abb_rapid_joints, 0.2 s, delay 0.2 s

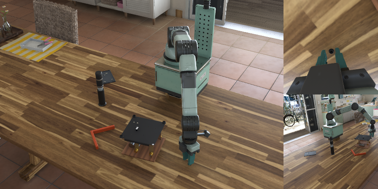R joints -34 68 0 72 1 40 59, 489 299 36, 0 0 -100, -43 -90 0, 28. Camera 1577 808 1263, -67 -47 -58, -55 83 -4
MoveAbsJ [-34.1,67.8,-0.4,72.3,0.8,39.9,58.9], vmax, fine, tool0;
g_MoveTo 28.2;

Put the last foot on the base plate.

MoveAbsJ [-34.3,70.0,-0.5,71.3,0.9,38.7,58.9], vmax, fine, tool0;
g_MoveTo 27.4;
